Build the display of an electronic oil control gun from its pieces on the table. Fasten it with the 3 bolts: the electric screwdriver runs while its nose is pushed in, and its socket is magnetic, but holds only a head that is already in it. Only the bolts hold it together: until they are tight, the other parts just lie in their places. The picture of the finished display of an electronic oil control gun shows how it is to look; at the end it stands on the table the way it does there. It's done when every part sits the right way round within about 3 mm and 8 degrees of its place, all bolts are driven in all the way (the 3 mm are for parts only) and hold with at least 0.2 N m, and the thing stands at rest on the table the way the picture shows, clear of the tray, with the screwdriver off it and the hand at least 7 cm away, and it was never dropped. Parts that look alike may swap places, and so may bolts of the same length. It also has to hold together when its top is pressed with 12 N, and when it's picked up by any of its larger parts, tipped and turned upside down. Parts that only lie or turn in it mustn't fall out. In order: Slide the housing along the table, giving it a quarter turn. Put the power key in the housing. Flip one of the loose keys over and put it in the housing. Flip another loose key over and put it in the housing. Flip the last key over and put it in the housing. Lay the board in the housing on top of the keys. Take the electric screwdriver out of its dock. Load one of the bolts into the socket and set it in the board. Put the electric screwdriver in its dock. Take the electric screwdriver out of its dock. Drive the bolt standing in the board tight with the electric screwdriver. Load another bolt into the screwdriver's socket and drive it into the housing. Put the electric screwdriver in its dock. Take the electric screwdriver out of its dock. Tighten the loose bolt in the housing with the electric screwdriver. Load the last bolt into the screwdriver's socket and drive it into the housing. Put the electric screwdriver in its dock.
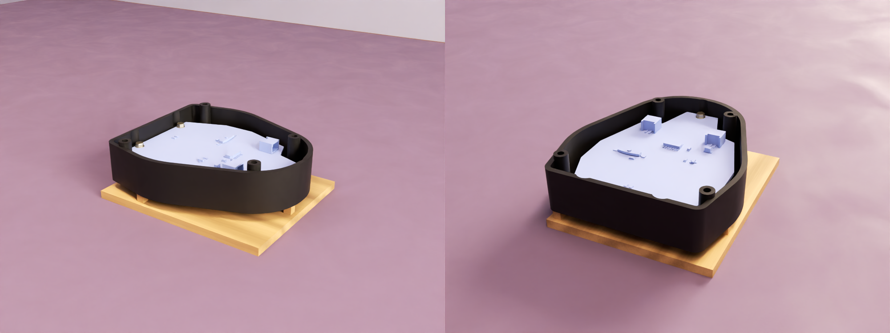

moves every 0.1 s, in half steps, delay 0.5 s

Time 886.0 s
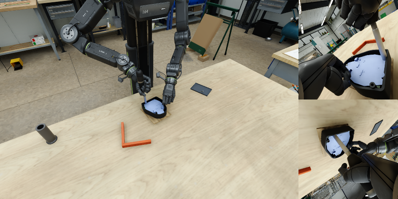C544 R495617380521517404585545527000t536551586i517533562m505534560r491538551l481534545e402571441 L518643386481593468512535593000t512458586i516460591m506463560r492466553l482467548e553595491

Rt492512495m501504481
Rt493514493l505493503
hold
Rt492512494r512487494
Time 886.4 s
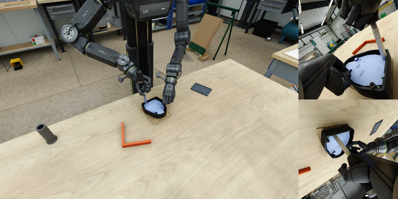C544 R495617380521517404585545527000t536550586i517533562m505534560r491538551l482534546e402571441 L518643386481593468512535593000t512458586i516460591m506463560r492466553l482467548e553595491

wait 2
Rt492514493
Rt492512495m500504481
hold
Rt492514493
Rt492512494
hold
Rt492514493
hold
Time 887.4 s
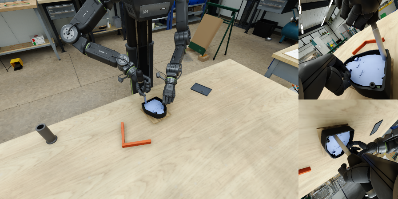C544 R495617380521517404585545527000t537549587i517533562m505534560r490537550l481534546e402571441 L518643386481593468512535593000t512458586i516460591m506463560r492466553l482467548e553595491

Rt492512494
Rt492513493l505493504
Rt492512495l505493503
Rt492513493
R508496503t492511495
R508490503t492513493i500503481
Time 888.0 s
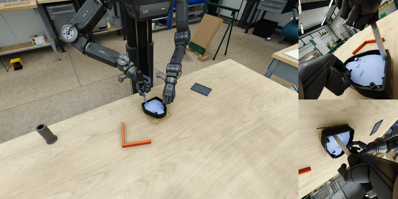C544 R495617380521517404585545527000t537549587i517533562m505534560r490537550l481534546e402571441 L518643386481593468512535593000t512458586i516460591m506463560r492466553l482467548e553595491

R508480503t492513494
R508466503t492511495
R508454503t492513494
R506448504t492511496 L502506506t503503503
R504450504t492513494i500503481 L503508508t503503503i500503499m500500499r500500499l500500499
R504460504t492511495r512486492 Lt503501502i501505498m500500498r500500498
Rt492514493 Lt503500502m500500497l500500498
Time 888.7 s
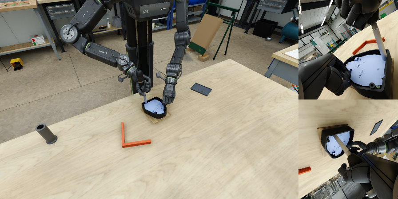C544 R495616379521516404585545526000t537549587i517533562m505534560r491538550l482534546e402571441 L518642386480593468512535593000t512458586i516459590m506463560r492466553l482467548e553596491

Rt491512495 Lr500500498
Rt491514494l504492501 Lm500500497r500500498l500499498
Lr500500498
Rt491512495m499503480 Lm500500498r500499498l500499498
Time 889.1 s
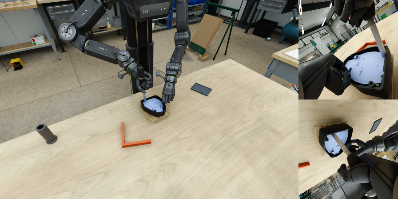C544 R495610380520514403585547524000t537548588i517533562m505534561r491538551l482535547e401569440 L517639386480592467512536593000t512457585i517459589m506463559r492466552l482467547e553596492

Rt492515493r511485492 Lm500499499
Rl504491500 Ll500499499
Rm498503480
Rr510485492
Rt491512495
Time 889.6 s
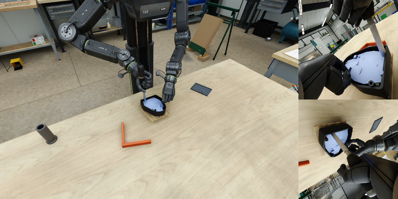C544 R495610380519514403585547523000t537548588i517533562m505534561r491538551l482535547e401569440 L517639386480592467512536593000t512456585i517459589m506463555r492466549l482466545e553596492

Rt491515493
Ri499503481m498503481
Rt491512495r509485492l504491499
Rt491515493m497503481
Rr508485495
Rr509484492
Rr508485495 L508526507
Rt491512495r508484492
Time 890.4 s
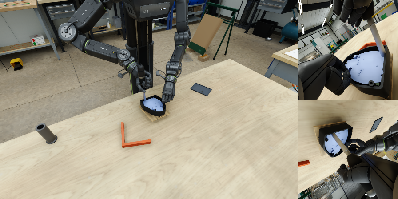C544 R495610380519514403585547523000t537547588i517533562m505534560r491538551l482535547e401569440 L517639386480592467512536593000t512456585i517459589m506462554r492465548l482465544e553596492

Rt491515493m499504481r508485495l504490499
Rr508484492
Ri500503481r507485495l504490498
Rr508484492
Rt492512495r507485495
Rt492514493r507484492
Rm500504481r507485495
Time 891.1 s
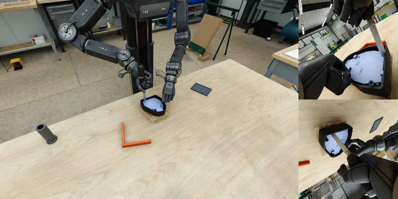C544 R495610380519514403585548523000t537547588i517533562m504534560r491539551l482535547e401569440 L517639386480592467512536593000t512456585i517459589m506462554r492465548l482465544e553596492

Rt491512495r507484492
Rt492514493r507484495
Rr507484492
Rt492512495r506484495
Rt492514493r506484492
Rt492514494m501504481r506484495
Rt491512495i501503481r506484492
Rt492514493r506484494
Rr506484492
Rt491512495r505484494l503490497
Rt491514494r506484492
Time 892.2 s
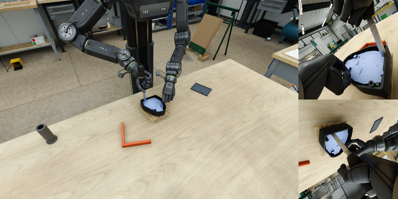C544 R495610380519514403585548523000t537548587i517533562m504534560r491538551l482535547e401569440 L517639386480592467512536593000t512456585i517459589m506462554r492465548l482465544e553596492

Rr505484494
Rt491512495r505484492
Rt492514493m502504481r505484494
Rr505484492l504489497
Rr505484494l503490497
Rr505484492
Rr504484494
Rt491511495r505483491
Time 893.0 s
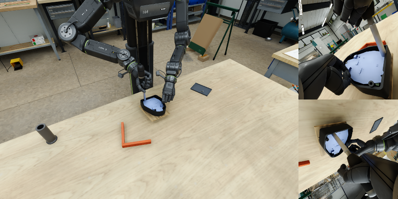C544 R495610380519514403585548523000t537548587i517533562m504534560r491538551l482535547e401569440 L517639386480592467512536593000t512456585i517459589m506462554r492465548l482465544e553596492

Rt492514494r504484494l503489497
Rr504483491l503489496
Rt492511496r504484494
Rr504483491
R502482502t491514493m503504481r504484494
R502486502t491512495r504483492
R502490502t491515493r504484494
R504492504r504484492
R504494504t492512495r504484494
R504496502t492514493r504484492
R504498502t492512495r504484494 Lt504501502
R504500502t492514493r504484492 Lt503502503i500504499
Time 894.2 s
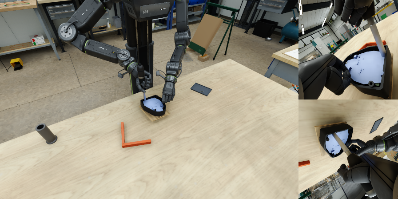C544 R495611380519514403585548524000t537548588i517533562m504533560r491538551l482534547e401569440 L517640386480592467512536593000t512456585i517459589m506462554r492465548l482465544e553596492

R504502504t491512495r504484494 Lt503503504i500502500
R504502504t492514493m503505482 Lt503504504m500501502r500500501l500501502
R504500504t491512495 Li500501500m500501503r500501503l500501503
R504500504t492514493 Lt503505504m499501504
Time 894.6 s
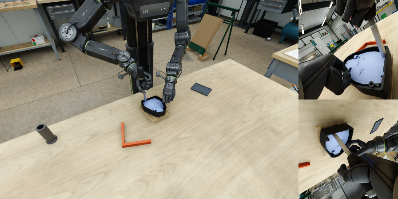C544 R495612380520514403585547524000t537548588i517533562m504533560r491538551l482534547e402570440 L517641386480592467512535593000t512456585i517459590m506462554r492465548l482465544e554596492

R504500502t491512495m504505482r504485493 Lm499500504r500501503l500501502
R504500502t492514493l504490497 Lr500500502l500501502
R504500502t491512495 L500510504i500499500m500500502r500500502
R504502504t492514493
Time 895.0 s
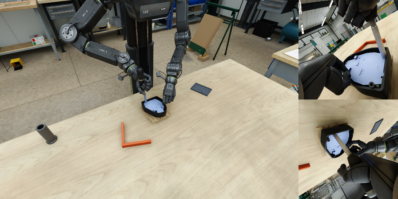C544 R495614380521515403585546525000t537548588i517532561m504533560r491537551l481534546e402571441 L518641386480592467512535593000t512457586i516460590m506463555r492465549l482466545e554596492

R504500504t491512495 L498508504i500500501m500500501r500500501l500500501
R504498504t491514494 Lt503503503i500501499
Rt491511495r505485493l504491498 Lt503504504i500501500
Rt491514494 Lt503506504i499499500
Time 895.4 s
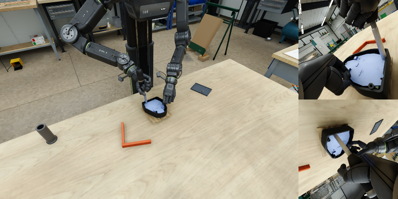C544 R495615379521515403585546526000t537548587i517532561m504533560r491537550l481533546e402572442 L518642386480593468512535593000t511458586i517460590m505464559r492466553l482467548e554596491

R506496504t491512495 Li500499500m500500501r500500501
Rt492514494
Rt491512495m505505482l505492499 Lt504504504i500501500
Rt491514493 Lt504503503
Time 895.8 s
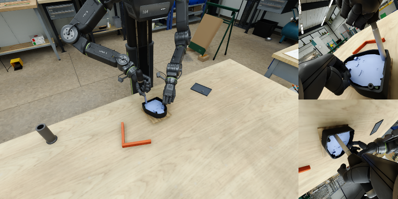C544 R495616379521515404585545526000t537548588i517532561m504533560r491537550l481533546e402572442 L518642386481593468512535593000t511457586i516460590m505464560r492466554l482467549e554595491

Rt491512495r506486493 Lt504504504m500499500r500500499
Rt491514493l504492500 Lt504506504i500499500
Rt491512495 Lm500500501r500501500
Rt492514493 Li500499501r500500501l500500501
Rt491511495 Lt504505504i500501500r500500501
Rt491514494 Li499500500
Rt491511496 Lt503506504i499498500
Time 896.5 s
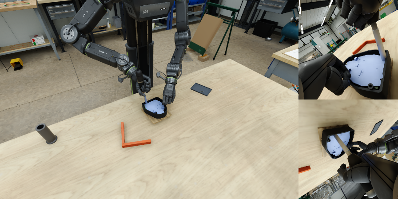C544 R495616379522515404585545526000t538548587i517532561m504532560r491537550l481533546e402572442 L518642386481593468512535593000t511457586i517459591m505464561r492466555l482467550e554595491

Rt491514494l505492501 Li500498501
Rt491512495r507486493 Lt503505504i500499500
Rt491514493 Lt503504503i500501500
Rt491512495 Ll501500499
Rt491514494
Rt491511496 Lt504505504i500499500
Rt491514494 Lt504506504l500500501
Rt491512495
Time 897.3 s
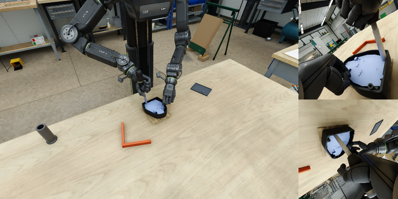C544 R495616379522515404585545526000t538548588i517532561m505532560r491537550l481533546e402572442 L518642386481593468512535593000t511457586i517459591m505464561r492466555l482467550e554595491

Rt491514493 Lt504504503i500501500
Rt491512495l505493502 Ll500500499
Rt491514493 Li499500500l500500499
Rt491512495 Lt503506504i499499501
Rt491514494 Li500499501
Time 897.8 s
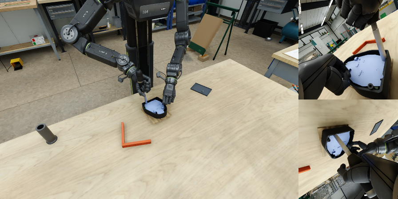C544 R495616379522515404585545526000t538548588i517532561m505532560r491537550l481533546e402572442 L518642386481593468512535593000t511458586i517459590m505464561r492466555l482467550e554595491

Rt491511496 Ll500500501
Rt491514494 Li500498501m500500501
Rt491512495
Rt491514493
Rt491512495 Li499499500
Rt491514494
Rt491511496i500504481 Lt504505503i500499500
Rt491514494 Lt504504503i500499500
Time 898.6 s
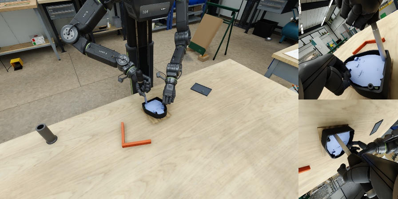C544 R495616379522515404585545526000t538548588i517532561m505532560r491537551l481533546e402572442 L518642386481593468512535593000t511458586i517459591m505464562r492466555l482467550e554595491

Rt491512495m504505482 Li500501500
Rt491514493r508486493 Lt504503503m500500499r500500499l500500499
Rt491512495 Lt504504503
Rt491514493 Lt504505504i500499501
Rt491512495m503505482 Lt504506504i500498501m500500501r500500501
Rt491514494l505493503 Ll500500501
Rt491511496 Lt503506504
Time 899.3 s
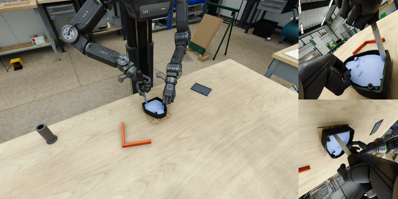C544 R495616379522515404585545526000t538548588i517532561m505532560r491537551l481533546e402572442 L518642386481593468512535593000t511458586i516460591m505464561r492466555l482467550e554595491

Rt491514494 Lt503505504
Rt491512495
Rt491514494
Rt491512495
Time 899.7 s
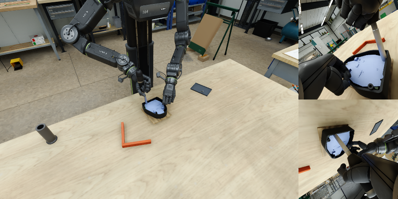C544 R495616379522515404585545526000t538548587i517532561m505532560r491537551l481533546e402572442 L518642386481593468512535593000t511458587i517459591m505464561r492466555l482467549e554595491

Rt491514493i499504481
Rt490512495
Rt491514494
Rt491512496
Rt491514494
Rt491512495m502505482
Rt491514493
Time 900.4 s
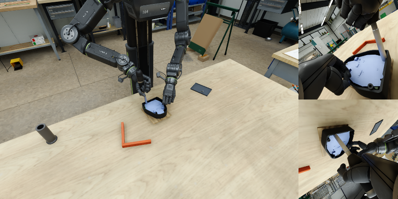C544 R495616379522515404585545526000t538548587i517532561m505532560r491537551l481533546e402572442 L518642386481593468512535593000t511458587i517459591m505464562r492466555l482467550e554595491

Rt490512495
Rt491514493
Rt491512495
Rt491514493
Rt491512495
Rt491514494
Rt491511496
Rt491514494
Rt491512495
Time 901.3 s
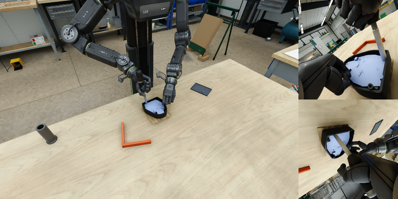C544 R495616379522515404585545526000t538548587i517532561m505532560r491537551l481533546e402572442 L518642386481593468512535593000t511458587i517459591m505464562r492466555l482467550e554595491

Rt491514493
Rt491512495
Rt491514493r509486493
Rt491512495m501505482
Rt491514494
Rt491511496 L500506504
Rt491514494
Rt491512495
Rt491514493
Rt491512495
Rt491514494
Rt491511496
Rt491514494
Rt490512495l505494503
Rt491514493
Rt491512495
Rt491514493
Rt491512495
Rt491514494
Rt491511496m500505482
Rt491514494
Rt491512495
Rt491514493l506494503
Rt491512495r510487493l505494503
Rt491514494l506494503
Rt491511496l505494503
Rt491514494
Rt491512495l506494503
R506496502502502494500t491514493l505493503
R508496501502502496500t491512495
R510496499504502496500t491514493l506494503
R510496501504502498500t491512495i500504481l505494503
R510496501504502498500t491514494 Lt503506504
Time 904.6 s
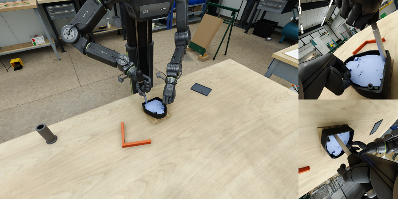C544 R495616380521516404586545526000t538548588i517532561m505532560r491537550l481533546e402572442 L518642386481593468512535593000t511458587i517459591m505464562r492466555l482467550e554595491

R510498501502502498500t491511496l506494503
R510498501502502498500t491514494r510487492l505494503
R510500501504502498500t491512495r510487493
R510500501504502498500t491514493l506494503 Lt504505503
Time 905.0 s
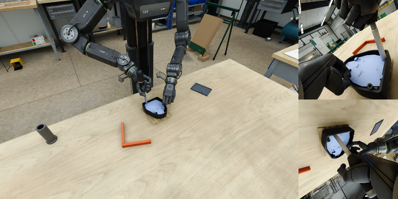C544 R496617379521517404585546527000t538548587i517532561m505532560r491537550l481533546e403571440 L518643386481593468512535593000t511458587i517459591m505464562r492466555l482467550e554595491

R510500501504502500500t491512495l505494503
R510500501504502500500t491514494 Li500499500
R510500501504502500500t491512495l506494503 Lt504504503
R510500501504502500500t491514494l505494503 Lt504503503i500500499
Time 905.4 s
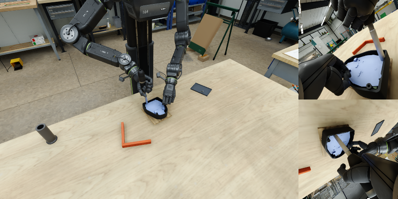C544 R497617379520519404583549527000t538548588i517532561m505532560r491537550l481533546e404570437 L518643386481593468512535593000t511459587i517459591m505464562r492466555l482467550e554595491

R510500503504502500500t491512495
R510500503504502500500t491514493l506494503 Ll500500499
R508500503504502500500t491512495l505494503 Lt503503502r500500499
Rt491514493
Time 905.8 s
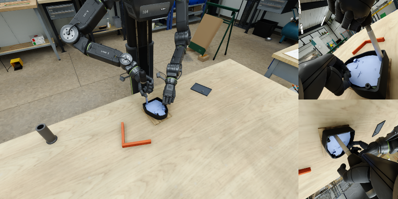C544 R498617378520521404581551528000t538548588i517532561m505532560r491537550l481533546e405570435 L518643386481593468512535593000t511459587i517459591m505464562r492466555l482467550e554595491

R504500504t491512495l506494503
Rt491514494l505494504 Lt504502502i500501499m500500499
Rt491512495r511487493
Rt491514494l506494504 Lr500500499
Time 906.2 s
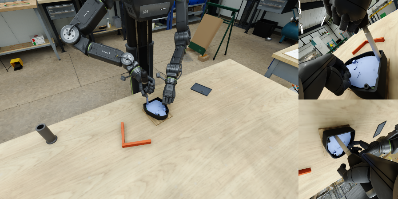C544 R499617377519523404580553528000t538549587i517532561m504532560r491537550l481533546e407570433 L518643386481593468512535593000t511459587i517459591m505464562r492466555l482467550e553596491

Rt491512495i501505481l505494504 Lt503502502
Rt491514493
Rt490512495l506494504 Lr500500501
Rt491514493l505494504
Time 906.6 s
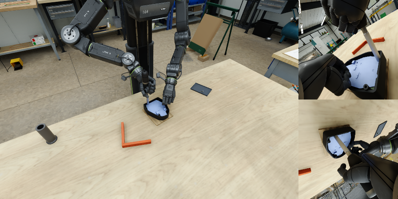C544 R499617377519523405579554529000t538549587i517532561m504532560r491537550l481533546e407570433 L518643386481593468512535593000t511459587i517460591m505464561r492466554l482467549e553596491

Rt491512495
Rt491514493l506494504
Rt491512495l505494504
Rt491514493
Rt491512495l506495504
Rt491514493
Rt491512495l505494504
Rt491514493l506495504
Rt491512495l505494504
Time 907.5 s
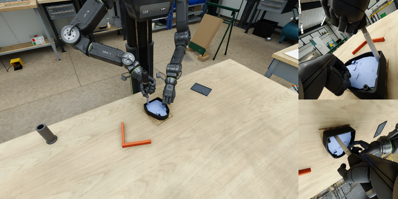C544 R500617377519523405579554529000t538549587i517532561m505532560r491537550l481533546e407570433 L518643386481593468512535593000t511459587i517460591m505464561r492466555l482467549e553596491

Rt491514493
Rt491512495l506495504
Rt491514493
Rt491512495l505495504
Rt491513493l506495504
Rt491512495
Rt491513494l505495504
Rt491511495l506495504
Rt491513494l505495504
